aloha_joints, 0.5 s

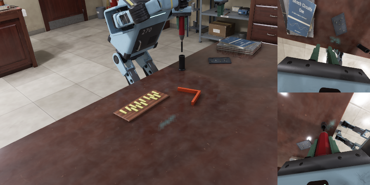R joints 137 23 -81 105 -71 101 -37, 431 -58 286, 0 0 -100, -85 -53 0, 34. L joints 155 58 -105 105 -69 99 48, 470 319 291, 0 0 -100, 3 -100 0, 26. Torso joints 361. Base. Camera 1434 -1333 731, -66 58 -48, 69 72 -8
[2.704, 1.013, -1.835, 1.837, -1.205, 1.734, 0.843, 0.24, 2.387, 0.396, -1.408, 1.826, -1.242, 1.760, -0.652, 0.31, 0.361, 0.000, 0.000, 0.000]

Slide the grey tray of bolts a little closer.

[2.646, 0.984, -1.852, 1.847, -1.241, 1.664, 0.946, 0.37, 2.389, 0.396, -1.407, 1.824, -1.240, 1.762, -0.652, 0.00, 0.361, 0.000, 0.000, 0.000]
